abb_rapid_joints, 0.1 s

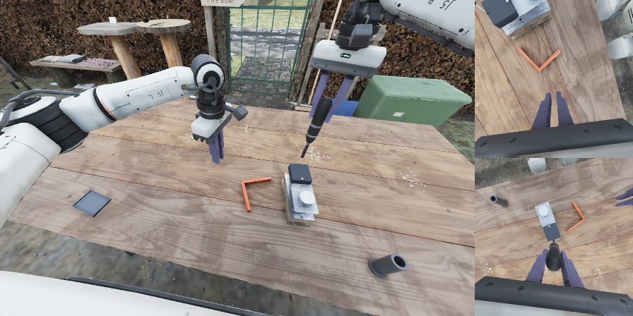R joints 107 19 -91 55 -79 102 -118, 582 -158 333, 0 0 -100, 42 91 0, 33. L joints 84 30 -79 90 -95 98 -46, 496 132 198, 1 0 -100, -96 27 -1, 14. Torso joints 375. Base. Head 9 47. Camera 149 12 584, 67 11 -73, 16 -99 0
T_ROB_R: MoveAbsJ [106.5,18.7,-91.3,55.3,-79.1,102.1,-117.8], vmax, fine, tool0;
T_ROB_R: g_MoveTo 32.7;
T_ROB_L: MoveAbsJ [84.0,29.7,-78.6,90.4,-95.4,98.2,-46.0], vmax, fine, tool0;
T_ROB_L: g_MoveTo 13.6;
Set_torso [375.1];
Set_base [0.0,0.0,0.0];
Set_head [9.0,47.1];

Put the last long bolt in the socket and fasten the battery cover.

T_ROB_R: MoveAbsJ [106.4,18.6,-91.2,55.3,-79.1,102.0,-117.7], vmax, fine, tool0;
T_ROB_R: g_MoveTo 0.0;
T_ROB_L: MoveAbsJ [84.0,29.8,-78.6,90.4,-95.4,98.2,-46.0], vmax, fine, tool0;
Set_base [0.0,-0.1,0.0];
Set_head [8.9,47.1];
